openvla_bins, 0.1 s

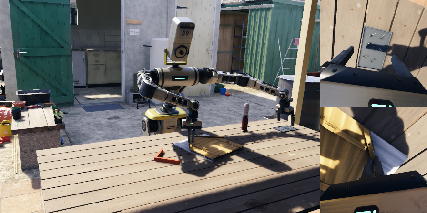R 179 199 1740, -3 99 14, -100 -4 7, 9. L 880 105 2095, 21 91 35, 44 23 -87, 109. Base. Camera 666, 3 -97 -25

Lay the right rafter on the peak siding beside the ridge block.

128 129 128 128 128 128 0 128 128 128 128 128 128 253 128 128 128
